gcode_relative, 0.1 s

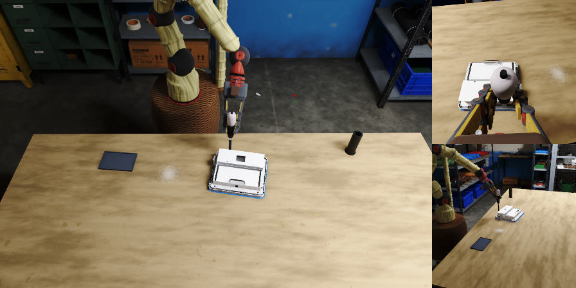R 441 228 936, 65 -10 -75, -14 -99 2, 29. Base. Camera 1373 171 1893, -66 0 -75, 0 100 0

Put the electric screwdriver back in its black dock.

G91 G1 X-0.7 Y0.1 Z7.7 A0.0 B0.0 C0.0 S0.0
